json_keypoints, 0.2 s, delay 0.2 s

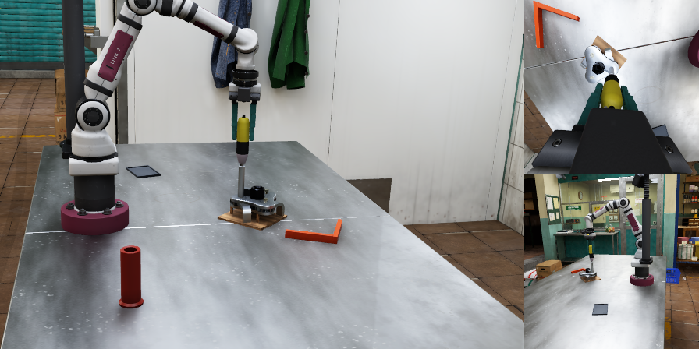R 385 7 986, 0 1 -100, -96 27 0, 33. Camera -17 -1705 1391, 25 93 -28, 97 -25 4
{"arm": {"points": [384.9, 5.5, 1106.4, 410.4, -0.1, 986.3, 359.4, 14.0, 986.4]}}

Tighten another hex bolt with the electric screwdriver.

{"arm": {"points": [387.6, 10.1, 1137.5, 401.4, 7.9, 1017.9, 382.0, 13.2, 1017.2]}}
